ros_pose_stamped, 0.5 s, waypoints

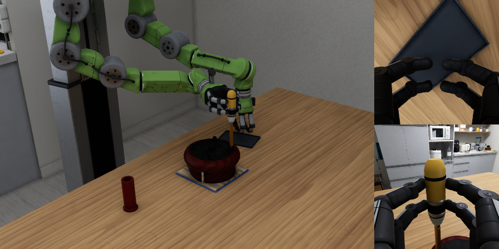R 586 -49 256, 85 -53 0, -53 -85 0, 22, tips 19 -20 145, 18 18 144, -18 18 144, -18 -20 145. L 508 197 35, 0 0 -100, -74 67 0, 10, tips 18 13 130, 18 -13 130, -18 -13 130, -18 13 131. Base. Camera 1258 -1321 883, -50 75 -43, 84 54 -4
right_pose: {position: {x: 0.5859, y: -0.0487, z: 0.2562}, orientation: {x: 0.681, y: -0.197, z: 0.678, w: 0.194}}
right_gripper: {position: 0.0220}
right_thumb: {thumb_x: 0.0189, thumb_y: -0.0203, thumb_z: 0.1449}
right_index: {index_x: 0.0184, index_y: 0.0178, index_z: 0.1442}
right_middle: {middle_x: -0.0184, middle_y: 0.0181, middle_z: 0.1444}
right_ring: {ring_x: -0.0184, ring_y: -0.0198, ring_z: 0.1450}
left_pose: {position: {x: 0.5077, y: 0.1970, z: 0.0353}, orientation: {x: 0.407, y: -0.914, z: -0.001, w: 0.002}}
left_gripper: {position: 0.0104}
left_thumb: {thumb_x: 0.0180, thumb_y: 0.0133, thumb_z: 0.1302}
left_index: {index_x: 0.0184, index_y: -0.0131, index_z: 0.1305}
left_middle: {middle_x: -0.0184, middle_y: -0.0131, middle_z: 0.1305}
left_ring: {ring_x: -0.0184, ring_y: 0.0132, ring_z: 0.1307}
base: {forward: 0.0000, left: 0.0000, turn_left: 0.000}

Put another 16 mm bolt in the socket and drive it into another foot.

right_pose: {position: {x: 0.5868, y: -0.0477, z: 0.2540}, orientation: {x: 0.681, y: -0.197, z: 0.678, w: 0.194}}
right_gripper: {position: 0.0073}
right_thumb: {thumb_x: 0.0192, thumb_y: 0.0057, thumb_z: 0.1329}
right_index: {index_x: 0.0174, index_y: -0.0192, index_z: 0.1232}
right_middle: {middle_x: -0.0194, middle_y: -0.0189, middle_z: 0.1234}
right_ring: {ring_x: -0.0194, ring_y: 0.0203, ring_z: 0.1219}
left_index: {index_x: 0.0184, index_y: -0.0132, index_z: 0.1304}
left_middle: {middle_x: -0.0184, middle_y: -0.0132, middle_z: 0.1304}
left_ring: {ring_x: -0.0184, ring_y: 0.0139, ring_z: 0.1306}
